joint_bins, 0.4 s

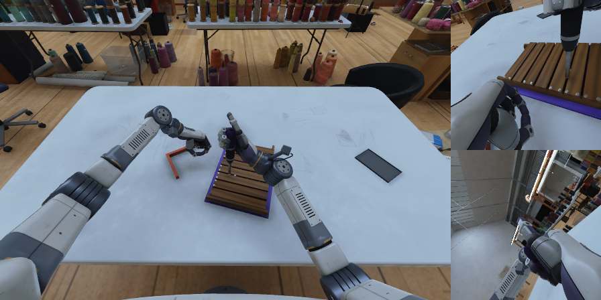R joints 12 11 -23 94 120 -38 -5, 516 36 248, -19 95 26, 97 14 19, 0, tips 67 95 78, 21 36 76, 5 35 74, -11 33 70, -29 45 71. L joints 50 22 -46 59 84 -73 -38, 605 96 56, -31 -17 -94, -49 87 0, 0, tips 18 -41 106, 20 -52 107, 7 -45 62, -10 -43 56, -22 -42 51. Torso joints 700. Base. Head 0 49. Camera 127 0 648, 65 0 -76, 0 -100 0

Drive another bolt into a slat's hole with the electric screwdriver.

127 127 129 126 129 126 125 0 128 128 128 128 128 128 128 128 128 128 128 128 128 128 128 128 128 128 128 128 128 128 0 128 128 128 128 128 128 128 128 128 128 128 128 128 128 128 128 128 128 128 128 128
